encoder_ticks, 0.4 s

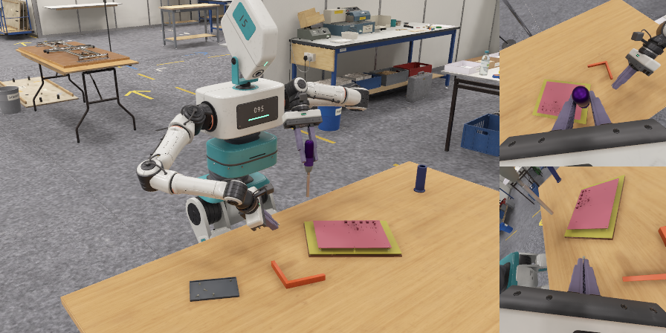R joints 55 58 -60 92 -66 76 -26, 444 -186 107, -11 68 -72, 73 -44 -52, 2. L joints 95 20 -71 120 -108 96 -109, 435 -15 302, 51 -24 -83, -42 -91 0, 32. Torso joints 332. Base. Camera 1537 -1152 925, -72 57 -38, 63 78 -2
2670,2705,1368,3099,1294,2914,1757,2,3133,2278,1240,3408,814,3138,810,32,332,0,0,2048

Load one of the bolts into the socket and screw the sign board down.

2602,2658,1422,3152,1314,2827,1487,0,3133,2278,1240,3410,814,3138,810,0,333,0,0,2048
